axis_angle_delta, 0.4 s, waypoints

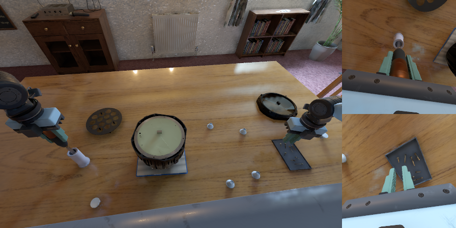R 418 -564 66, 0 0 -100, -32 -95 0, 16. L 455 336 201, 1 0 -100, 0 -100 0, 30. Base. Camera 152 -9 622, 65 -8 -75, -12 -99 0

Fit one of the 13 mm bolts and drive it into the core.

right position: 0.0 0.0 0.0
left position: 0.2 0.2 5.8; rotation: 0.27 0.96 -0.04 0.4; gripper: 0.0
